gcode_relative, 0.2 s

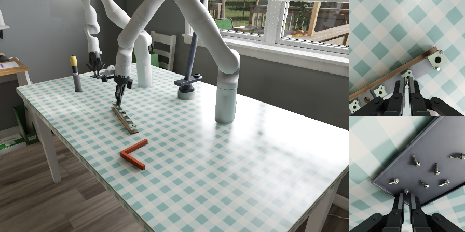R 218 -697 790, 16 28 -95, -86 51 0, 8. L 396 -69 829, 14 -16 -98, -69 -73 2, 5. Camera 980 1032 1339, -59 -68 -44, -76 65 -1

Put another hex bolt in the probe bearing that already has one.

T1 G91 G1 X0.1 Y-1.0 Z-1.1 A0.0 B0.0 C0.0 S9.0
T2 G91 G1 X2.1 Y-2.5 Z-0.4 A2.9 B3.4 C0.1 S0.0
